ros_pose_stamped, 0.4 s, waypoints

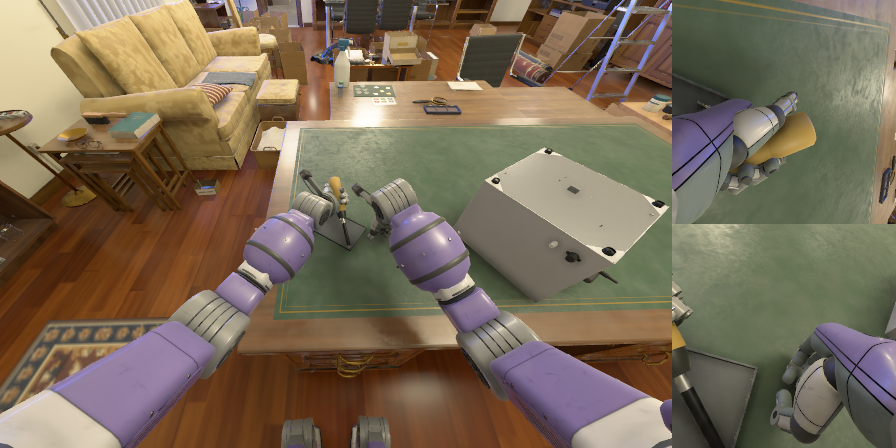R 534 -121 11, -7 32 -95, 66 -69 -28, 2, tips 17 34 106, 18 60 108, 7 43 74, -10 40 66. L 676 -62 66, 62 -78 -6, -38 -37 85, 0, tips 66 -95 79, 21 -32 77, 5 -27 63, -11 -27 54. Base. Head -2 52. Camera 166 -2 534, 62 -2 -78, -3 -100 0
right_pose: {position: {x: 0.5336, y: -0.1215, z: 0.0108}, orientation: {x: -0.920, y: -0.356, z: -0.025, w: 0.163}}
right_gripper: {position: 0.0021}
right_thumb: {thumb_x: 0.0174, thumb_y: 0.0343, thumb_z: 0.1063}
right_index: {index_x: 0.0181, index_y: 0.0596, index_z: 0.1077}
right_middle: {middle_x: 0.0065, middle_y: 0.0433, middle_z: 0.0738}
right_ring: {ring_x: -0.0098, ring_y: 0.0400, ring_z: 0.0661}
left_pose: {position: {x: 0.6761, y: -0.0617, z: 0.0657}, orientation: {x: 0.727, y: 0.044, z: 0.395, w: 0.560}}
left_gripper: {position: 0.0000}
left_thumb: {thumb_x: 0.0659, thumb_y: -0.0952, thumb_z: 0.0791}
left_index: {index_x: 0.0212, index_y: -0.0318, index_z: 0.0774}
left_middle: {middle_x: 0.0048, middle_y: -0.0274, middle_z: 0.0625}
left_ring: {ring_x: -0.0111, ring_y: -0.0270, ring_z: 0.0537}
base: {forward: 0.0000, left: 0.0000, turn_left: 0.000}
head: {pan: -0.027, tilt: 0.899}

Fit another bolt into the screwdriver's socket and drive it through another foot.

right_pose: {position: {x: 0.5336, y: -0.1214, z: 0.0109}, orientation: {x: -0.920, y: -0.356, z: -0.025, w: 0.163}}
right_thumb: {thumb_x: 0.0175, thumb_y: 0.0343, thumb_z: 0.1063}
right_index: {index_x: 0.0180, index_y: 0.0599, index_z: 0.1075}
right_middle: {middle_x: 0.0065, middle_y: 0.0435, middle_z: 0.0735}
right_ring: {ring_x: -0.0098, ring_y: 0.0399, ring_z: 0.0662}
left_pose: {position: {x: 0.6739, y: -0.0628, z: 0.0678}, orientation: {x: 0.711, y: 0.041, z: 0.391, w: 0.583}}
left_thumb: {thumb_x: 0.0642, thumb_y: -0.0954, thumb_z: 0.0801}
left_index: {index_x: 0.0213, index_y: -0.0315, index_z: 0.0726}
left_middle: {middle_x: 0.0048, middle_y: -0.0291, middle_z: 0.0612}
left_ring: {ring_x: -0.0112, ring_y: -0.0292, ring_z: 0.0507}
base: {forward: 0.0000, left: -0.0002, turn_left: 0.000}
